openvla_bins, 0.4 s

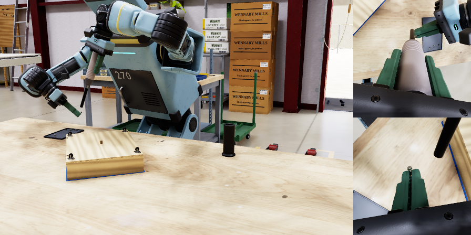R -399 -16 1430, 72 66 20, 26 0 -97, 2. L -321 -187 1359, -34 91 25, -73 -42 53, 33. Base. Camera 1168, -1 -97 -22

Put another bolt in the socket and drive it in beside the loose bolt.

131 125 118 156 178 130 0 128 128 128 128 128 128 1 128 128 128
